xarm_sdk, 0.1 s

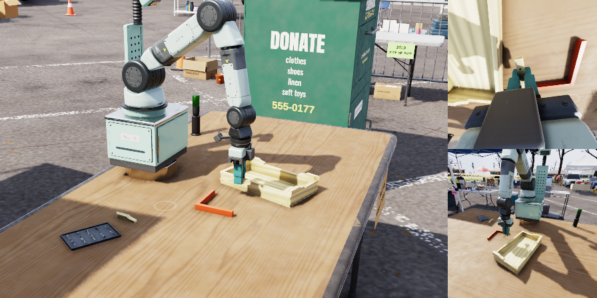R 395 -85 70, 0 0 -100, 2 -100 0, 13. Camera 987 -1631 770, -37 87 -34, 92 39 2
arm.set_servo_cartesian([394.9, -84.5, 69.8, -179.9, 0.0, 1.0])
arm.set_gripper_position(122)

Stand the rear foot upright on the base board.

arm.set_servo_cartesian([382.1, -67.2, 79.8, -179.9, 0.0, -13.5])
arm.set_gripper_position(0)
